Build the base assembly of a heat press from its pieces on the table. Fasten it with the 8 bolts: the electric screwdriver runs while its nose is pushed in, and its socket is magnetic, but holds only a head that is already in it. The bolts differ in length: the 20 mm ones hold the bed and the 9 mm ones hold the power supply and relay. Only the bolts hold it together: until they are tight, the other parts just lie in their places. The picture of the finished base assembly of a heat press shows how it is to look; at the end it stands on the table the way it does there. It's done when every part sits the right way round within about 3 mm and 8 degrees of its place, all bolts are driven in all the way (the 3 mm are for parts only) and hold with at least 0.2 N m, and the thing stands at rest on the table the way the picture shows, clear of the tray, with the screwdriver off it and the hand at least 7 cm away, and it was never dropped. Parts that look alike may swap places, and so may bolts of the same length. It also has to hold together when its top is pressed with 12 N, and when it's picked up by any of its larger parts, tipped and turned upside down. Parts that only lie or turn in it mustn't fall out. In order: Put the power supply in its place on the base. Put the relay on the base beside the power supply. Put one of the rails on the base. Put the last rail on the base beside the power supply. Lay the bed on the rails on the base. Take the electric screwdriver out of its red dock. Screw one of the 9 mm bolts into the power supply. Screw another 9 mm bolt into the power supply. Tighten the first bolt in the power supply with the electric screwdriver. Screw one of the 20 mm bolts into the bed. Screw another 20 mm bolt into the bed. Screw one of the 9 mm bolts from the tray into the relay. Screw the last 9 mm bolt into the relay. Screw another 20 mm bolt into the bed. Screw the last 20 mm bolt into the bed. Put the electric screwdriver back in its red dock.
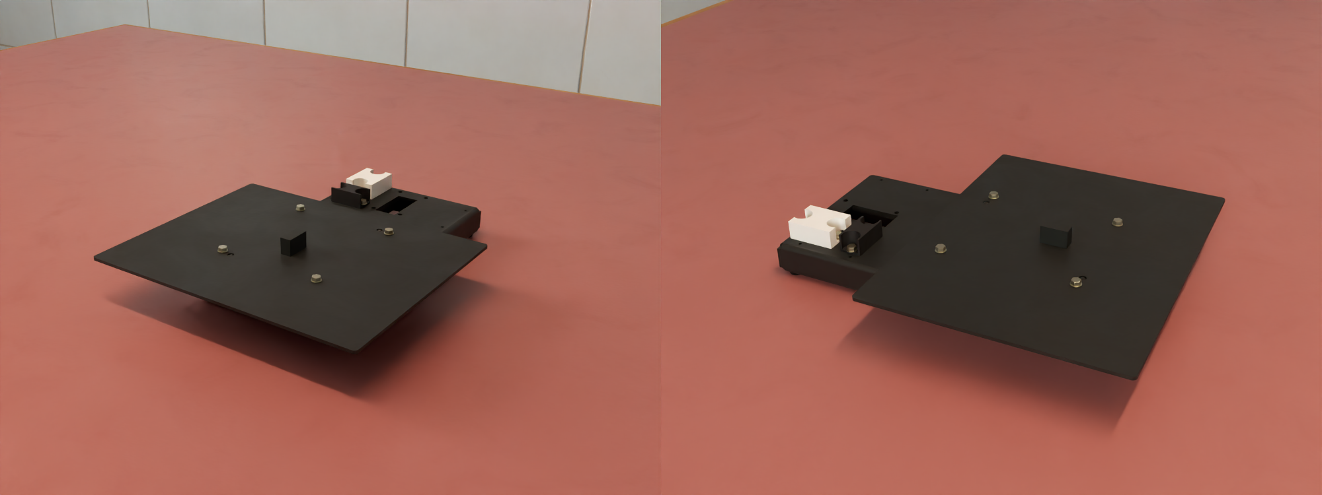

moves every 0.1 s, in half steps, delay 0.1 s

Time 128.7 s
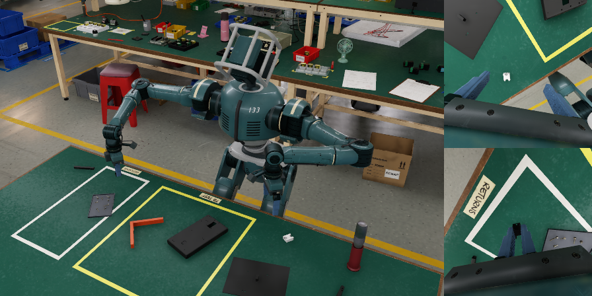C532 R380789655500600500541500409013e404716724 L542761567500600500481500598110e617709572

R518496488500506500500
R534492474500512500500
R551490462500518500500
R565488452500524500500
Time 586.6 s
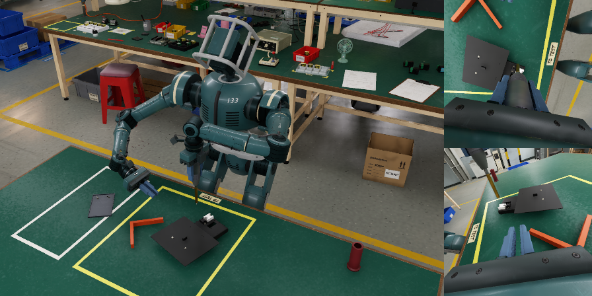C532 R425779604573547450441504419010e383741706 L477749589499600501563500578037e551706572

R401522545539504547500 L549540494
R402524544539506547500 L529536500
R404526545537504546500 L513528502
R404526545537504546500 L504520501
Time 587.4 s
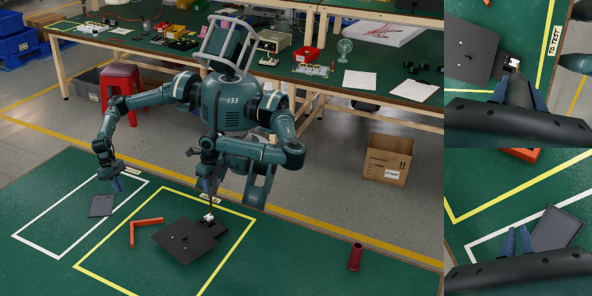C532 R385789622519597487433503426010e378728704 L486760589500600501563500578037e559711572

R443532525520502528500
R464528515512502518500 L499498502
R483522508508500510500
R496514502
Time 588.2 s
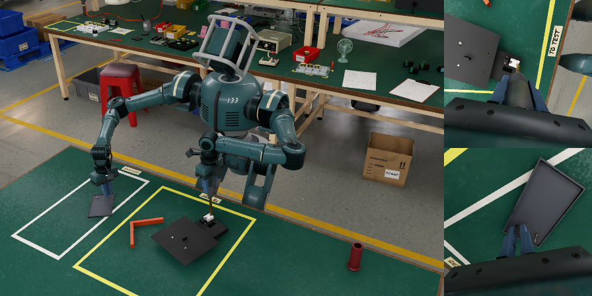C532 R374797627500600500431500427010e379729701 L486761589500600501563500578037e559711572

hold
hold
hold
hold
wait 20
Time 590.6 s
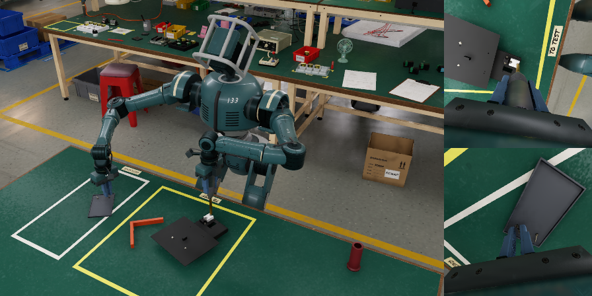C532 R374797627500600500431500427010e379729701 L486761589500600501563500578037e559711572

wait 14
R500502500500498500500
R499506502500496500500
R501510503500494500500
R501512503500494500500
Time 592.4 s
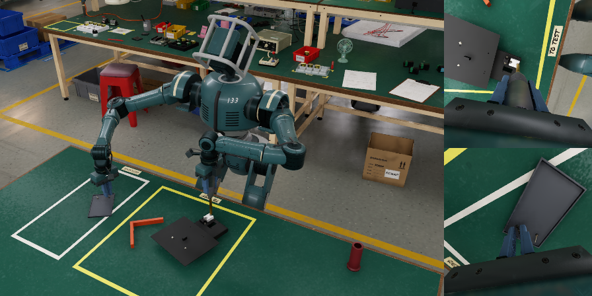C532 R374797627500600500433500426010e379729701 L486761589500600501563500578037e559711572

R500510500
R500510500500498500500
R500508500500498500500
R500506500
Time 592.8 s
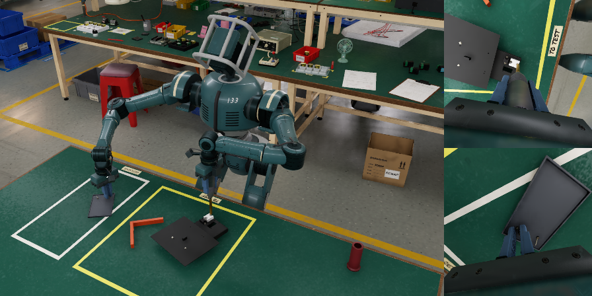C532 R374800628500600500435500424010e379730701 L486761589500600501563500578037e559711572

R500504500
hold
R500502500
R500502500
R500504500
hold
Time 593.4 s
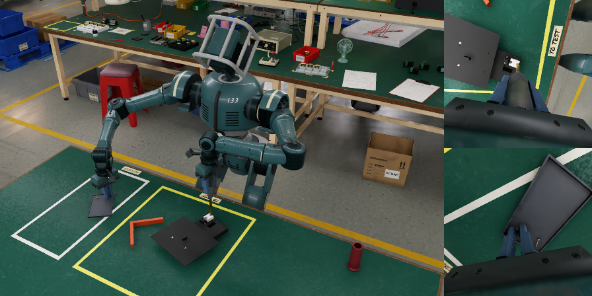C532 R374800627500600500435500424010e379730701 L486761589500600501563500578037e559711572

R500500500
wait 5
R500500500500500500490
hold
hold
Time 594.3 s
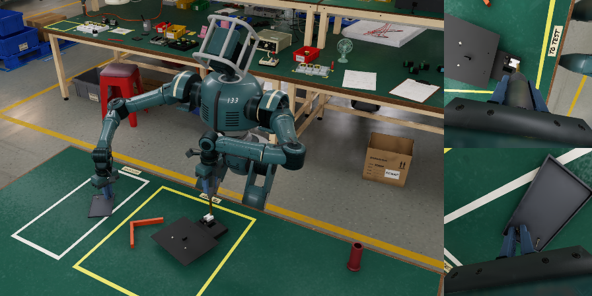C532 R374800628500600500435500424006e379730701 L486761589500600501563500578037e559711572

hold
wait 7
R500496500
R498494499
R498494496
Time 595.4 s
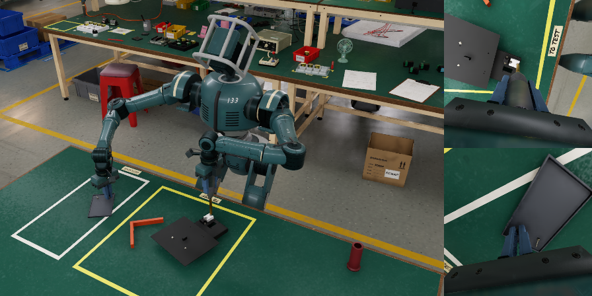C532 R374800627500600500435500424006e379730701 L486761589500600501563500578037e559711572

R496498495
R497500493
R497502493
R499504494
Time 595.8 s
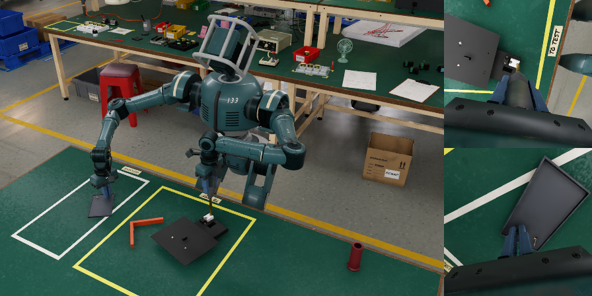C532 R373800626500600500435500424006e379730700 L486761589500600501563500578037e559711572

R498504499500500500514
R499504502500500500505
hold
R500500500
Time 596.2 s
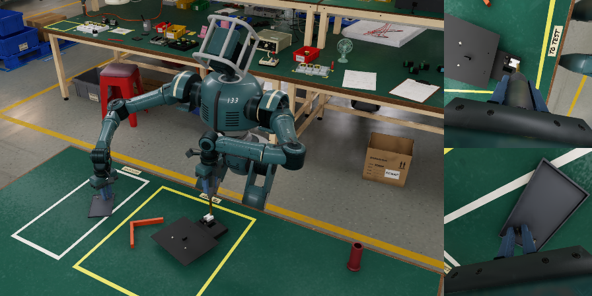C532 R373800626500600500435500424011e379731699 L486761589500600501563500578037e559711572

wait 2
R496498502
R495498504
R494498506
R494500506
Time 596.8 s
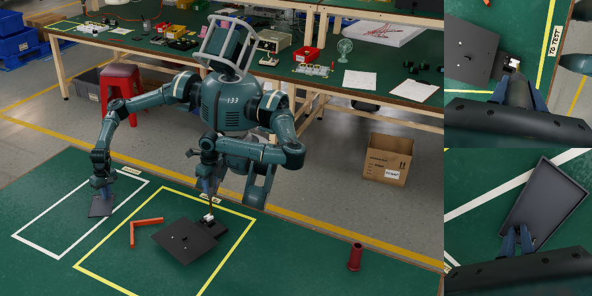C532 R372800626500600500435500424011e379730700 L486761589500600501563500578037e559711572

R495500504
R496500502
R499500502
hold
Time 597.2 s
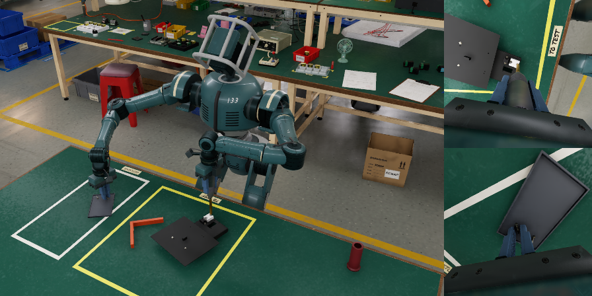C532 R371800627500600500435500424011e379730700 L486761589500600501563500578037e559711572

hold
hold
hold
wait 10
R500500500500500500503
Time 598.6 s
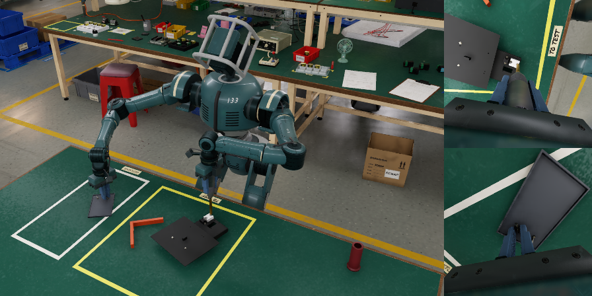C532 R371800627500600500435500424011e379730700 L486761589500600501563500578037e559711572

R500502500500498500500
R500504500500496500486
hold
hold
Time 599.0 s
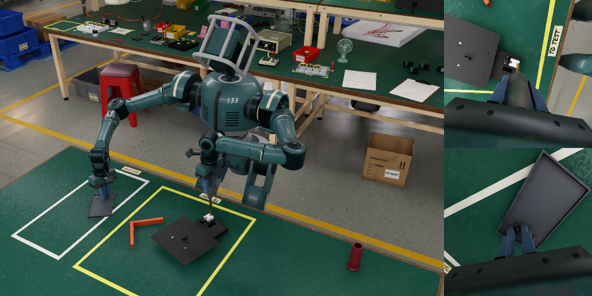C532 R371800627500600500436500423014e379730700 L486761589500600501563500578037e559711572

hold
hold
hold
hold
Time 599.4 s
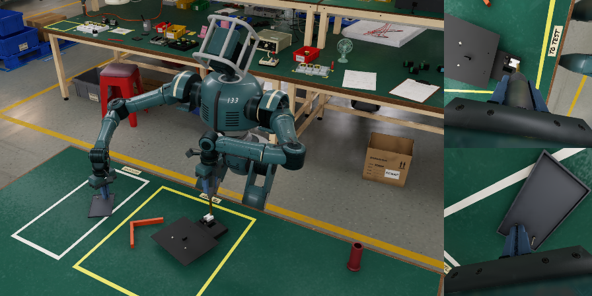C532 R371800627500600500436500423002e379730700 L486761589500600501563500578037e559711572

hold
hold
hold
hold
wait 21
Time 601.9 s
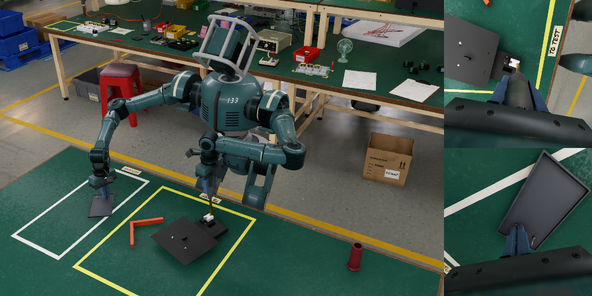C532 R371800627500600500436500423001e379730700 L486761589500600501563500578037e559711572

hold
hold
hold
hold
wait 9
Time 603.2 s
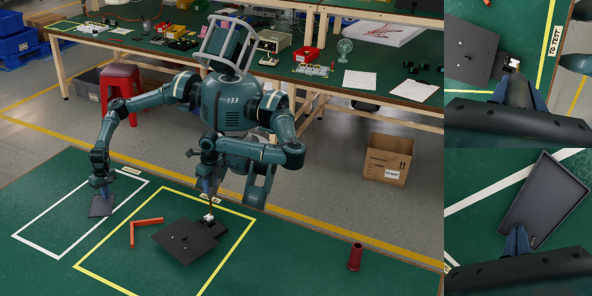C532 R371800627500600500436500423001e379730700 L486761589500600501563500578037e559711572

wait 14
L499500497
L499502497
L500504500
L500504500
L500502500
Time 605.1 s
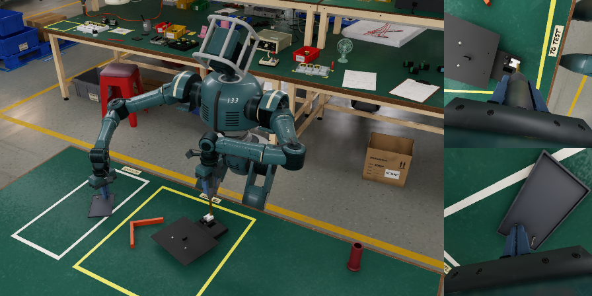C532 R371800627500600500436500423001e379730700 L486762588500600501563500578037e559711572

L500502500
L499502502
L499504502
L500504500
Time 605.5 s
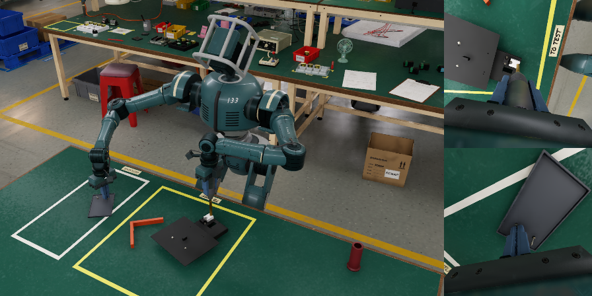C532 R371800627500600500436500423001e379730700 L486763589500600501563499578037e559712572

L500504500
L500502500
L500502500
L500504500
R500500500 L500498500
hold
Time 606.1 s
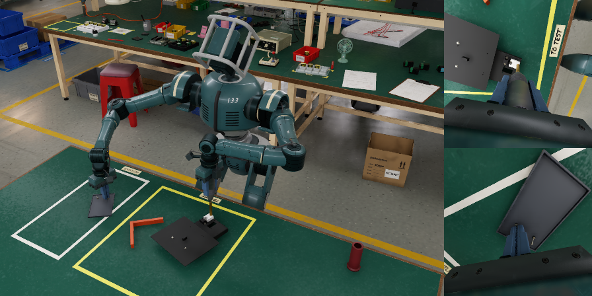C532 R371800627500600500436500423001e379730700 L486764588500600501563500578037e559712572

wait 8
L500504500
L500508500
L500512500
hold
hold
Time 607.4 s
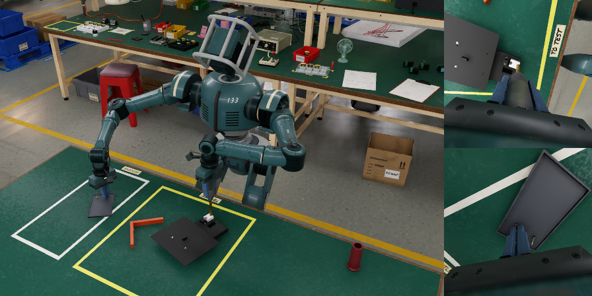C532 R371800627500600500436500423001e379730700 L486764588500600501563499578037e559713572

hold
hold
L502508501
hold
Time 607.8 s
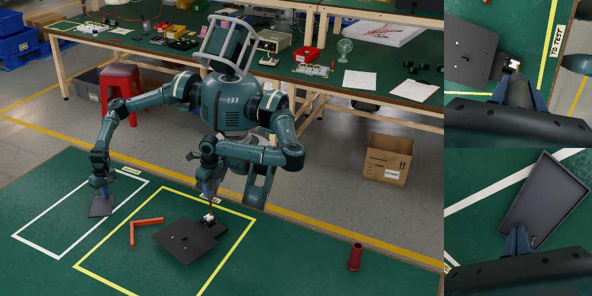C532 R371800627500600500436500423001e379730700 L486764589500600501563500578037e559713572

L500508500
L500508500
hold
L500508500
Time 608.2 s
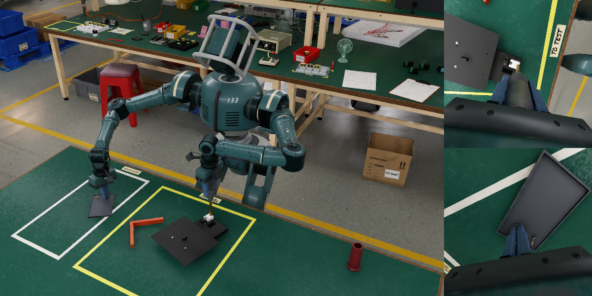C532 R371800627500600500436500423001e379730700 L486765589500600501563500578037e559713572

hold
L500508500
hold
hold
